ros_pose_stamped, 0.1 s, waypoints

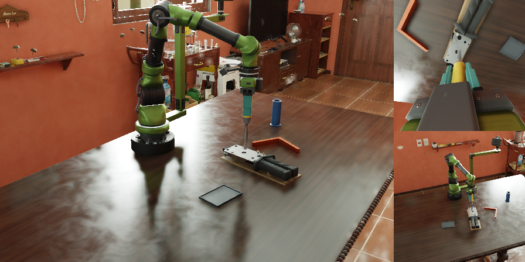R 361 87 198, 1 0 -100, 43 -90 0, 31. Camera 1021 -1156 658, -54 76 -36, 82 58 1
pose: {position: {x: 0.3606, y: 0.0867, z: 0.1982}, orientation: {x: 0.976, y: 0.218, z: 0.006, w: 0.000}}
gripper: {position: 0.0307}

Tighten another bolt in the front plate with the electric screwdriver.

pose: {position: {x: 0.4038, y: 0.1011, z: 0.1989}, orientation: {x: 0.975, y: 0.221, z: 0.009, w: -0.005}}
gripper: {position: 0.0205}
